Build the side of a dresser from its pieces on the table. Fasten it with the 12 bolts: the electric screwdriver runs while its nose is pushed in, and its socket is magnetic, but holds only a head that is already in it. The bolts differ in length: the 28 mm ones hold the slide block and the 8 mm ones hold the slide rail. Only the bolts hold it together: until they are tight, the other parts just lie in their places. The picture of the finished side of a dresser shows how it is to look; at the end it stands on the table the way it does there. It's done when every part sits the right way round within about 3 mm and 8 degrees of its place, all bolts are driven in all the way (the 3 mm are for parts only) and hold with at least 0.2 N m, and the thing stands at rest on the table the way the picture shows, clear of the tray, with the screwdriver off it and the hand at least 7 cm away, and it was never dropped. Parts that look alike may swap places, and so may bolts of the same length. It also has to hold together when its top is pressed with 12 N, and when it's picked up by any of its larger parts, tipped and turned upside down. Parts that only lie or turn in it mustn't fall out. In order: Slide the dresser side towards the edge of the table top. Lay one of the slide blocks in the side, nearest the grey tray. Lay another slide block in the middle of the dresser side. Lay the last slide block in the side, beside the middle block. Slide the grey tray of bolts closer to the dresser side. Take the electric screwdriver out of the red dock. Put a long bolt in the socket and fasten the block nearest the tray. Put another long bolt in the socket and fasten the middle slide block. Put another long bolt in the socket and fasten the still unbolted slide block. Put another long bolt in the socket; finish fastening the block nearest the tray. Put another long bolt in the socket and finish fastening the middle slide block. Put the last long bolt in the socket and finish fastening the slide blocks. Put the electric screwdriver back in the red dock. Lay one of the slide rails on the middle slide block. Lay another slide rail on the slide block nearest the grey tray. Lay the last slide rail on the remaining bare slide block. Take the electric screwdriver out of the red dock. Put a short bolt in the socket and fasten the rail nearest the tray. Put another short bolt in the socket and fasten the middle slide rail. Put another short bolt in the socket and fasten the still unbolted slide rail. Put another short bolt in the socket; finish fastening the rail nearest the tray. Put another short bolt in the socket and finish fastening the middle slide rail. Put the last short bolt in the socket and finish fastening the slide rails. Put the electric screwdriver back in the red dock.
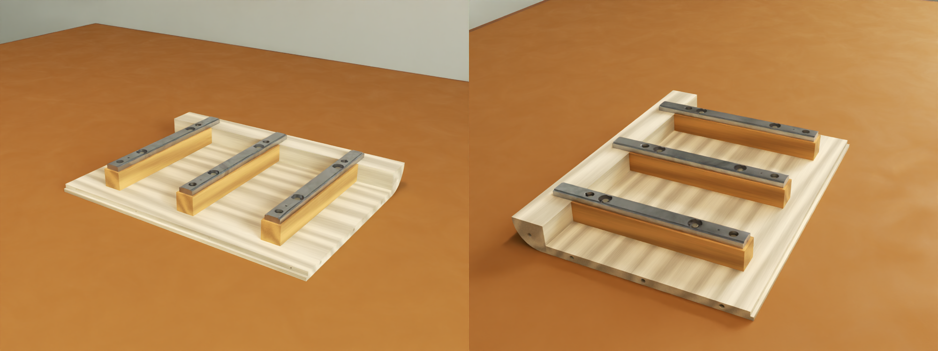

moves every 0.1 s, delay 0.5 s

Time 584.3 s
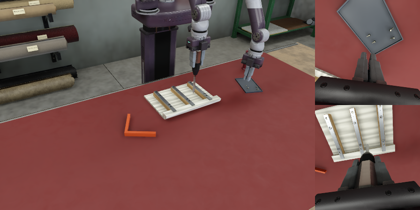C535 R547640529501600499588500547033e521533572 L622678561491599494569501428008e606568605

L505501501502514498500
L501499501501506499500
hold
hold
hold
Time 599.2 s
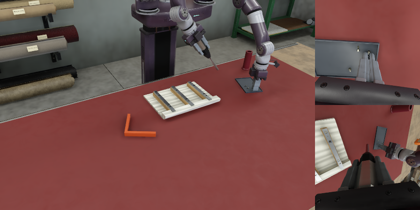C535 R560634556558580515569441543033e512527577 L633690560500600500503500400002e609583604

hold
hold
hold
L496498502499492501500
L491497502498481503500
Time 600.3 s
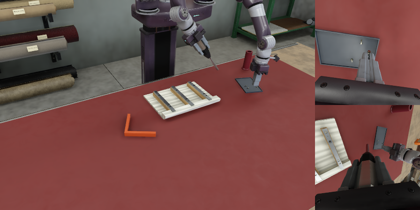C535 R560634556558580515569441543033e512527577 L631683560497600498522499403002e609576605

L481494503501462511500
L481494502502462512500
L481494501502462513500
L481493501503462514500
L481492502504463515500
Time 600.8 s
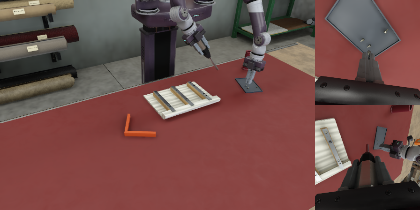C535 R560634556558580515569441543033e512527577 L621681561487598489582504442002e607569606

L481493502504463515500
L481493503505464515500
L481493504506464516500
L481494503507465517500
L481494502508465518500
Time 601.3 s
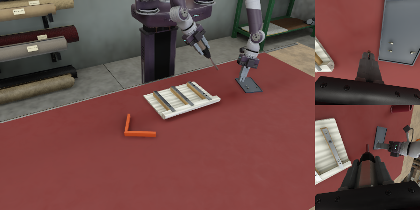C535 R560634556558580515569441543033e512527577 L610678562476595480596527511002e606565608

L481494503508466519500
L482493503509467519500
L482493503510467519500
L481493502511467520500
L481493503510470520500
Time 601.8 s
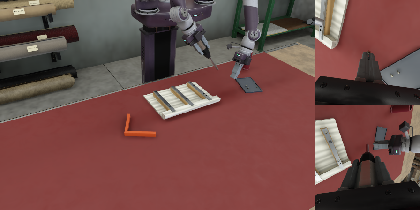C535 R560634556558580515569441543033e512527577 L600675563466589471555544571002e605562609

L483494503510473518500
L487495502508479515500
L490495500506486511500
L494497501503492506500
L498499501501497502500
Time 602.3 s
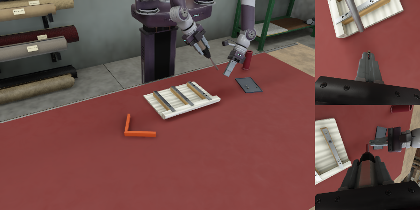C535 R560634556558580515569441543033e512527577 L590671564456582463486535593002e604560609

hold
hold
hold
hold
hold
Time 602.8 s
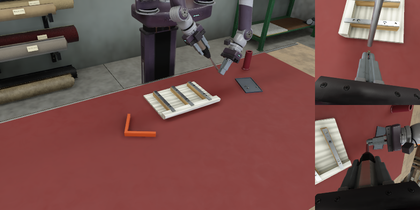C535 R560634556558580515569441543033e512527577 L585670564451577458453517587002e603560609

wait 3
R500499502
R501502503
R502504504
R502504503
R502502502 L499498501
R501500502
hold
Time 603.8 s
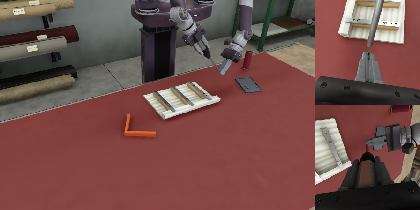C535 R560635557558580515569441543033e512527577 L585670564451577459453517587002e604560609

L500499501
hold
hold
R499498501
hold
hold
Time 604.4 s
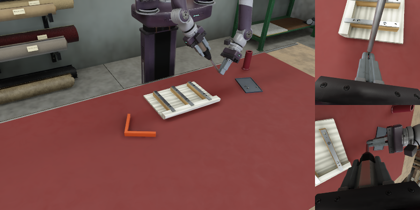C535 R561637557558580515569441543033e513529577 L585669564451577459453517587002e603560609

R500500501
hold
R500500501501501500500
R500499501505506501500
R500499502509512502500
R500499502510515503500
R500499501511515503500
R500499501511515503500
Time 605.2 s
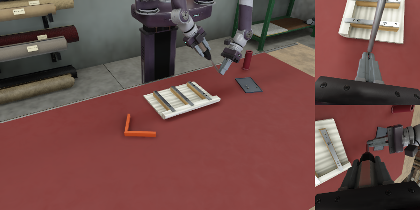C535 R561637557558580515569441542033e513529576 L585670564451577459453517587002e603560609

R500499501511515503500
R500499501511515503500
R500499502510514503500
R500498502506509502500
hold
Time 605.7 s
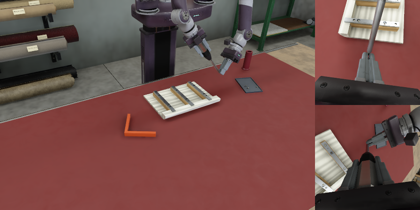C535 R561637557558580515579440511033e514529576 L585670564451577459453517587002e603560609

R500499501
hold
hold
R499499501503504500500
R499499501508511502500
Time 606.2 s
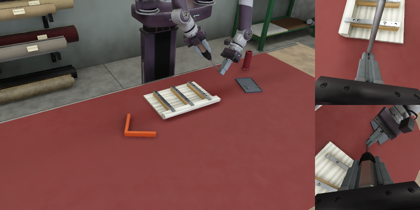C535 R561637558558580515582444487033e514528576 L585670564451577459453517587002e603560609

R500499501511514503500
R500499502511515503500
R500499502511515503500
R500499502511515503500
R500499501511515503500
R500499501511515503500
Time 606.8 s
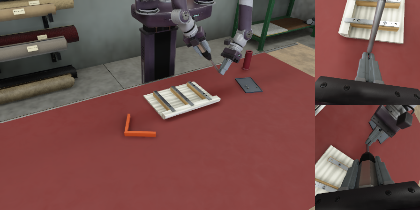C535 R561637557558580515580448470033e514529575 L585670564451577459453517587002e603560609

R500499501507510502500
hold
hold
R499499501500500500500
hold
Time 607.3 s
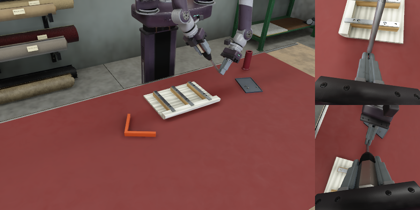C535 R561638558558580515569462439033e515528575 L585669564451577459453517587002e603560609

R499498501
R499497501500500500500
hold
hold
hold
hold
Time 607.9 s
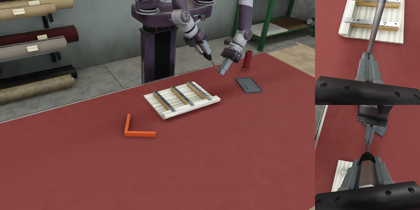C535 R561638558558580515567464435033e515528575 L585670564451577459453517587001e603560609

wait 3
L499500501500500500514
L499500501500500500511
R499498501
L500499501
R497496501 L503495503499501499497
R494490500 L510486509498504497500
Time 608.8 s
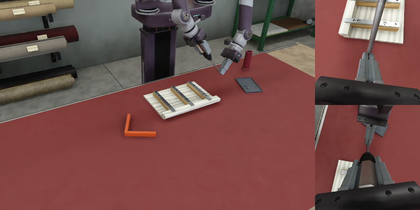C535 R561638558558580515567464435033e515528575 L585670564451577459453517587015e603560609

R489485496499498500500 L515485511495512492500
R483484491496495502500 L515494506490523486500
R480490484492491504500 L513503500487531482500
R480498477489486506500 L513506498486534480500
R480503474487483508500 L513506498487535480503
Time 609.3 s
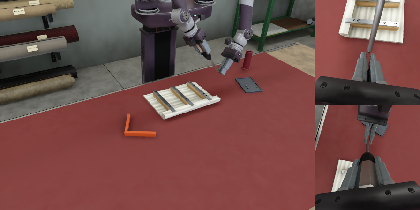C535 R560636557558580515567464435033e513527576 L587667566451577459456519588009e605557611

R480504474486482508500 L512506498487535481503
R480503475487482508500 L512507499488536482497
R479503476488481509500 L512506500488536483500
R479503476489481509500 L512506499489536484500
R479504475490481509500 L513506499489537484500
